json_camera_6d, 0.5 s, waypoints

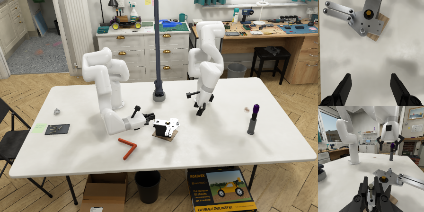R -51 67 1681, 90 -26 34, 43 52 -73, 13. L 241 20 1671, -28 80 54, -6 -57 82, 80. Camera 1938, -2 -82 -58
{"right": {"position": [-0.051, 0.067, 1.681], "rotation": [-0.015, -0.810, -0.586, 0.433, 0.523, -0.735], "gripper": 0.013}, "left": {"position": [0.241, 0.020, 1.671], "rotation": [-0.959, -0.194, -0.209, -0.062, -0.573, 0.817], "gripper": 0.080}}

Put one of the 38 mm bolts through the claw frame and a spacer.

{"right": {"position": [-0.051, 0.068, 1.682], "rotation": [-0.016, -0.811, -0.585, 0.433, 0.522, -0.735], "gripper": 0.000}, "left": {"position": [0.241, 0.020, 1.671], "rotation": [-0.959, -0.194, -0.209, -0.062, -0.573, 0.818], "gripper": 0.079}}
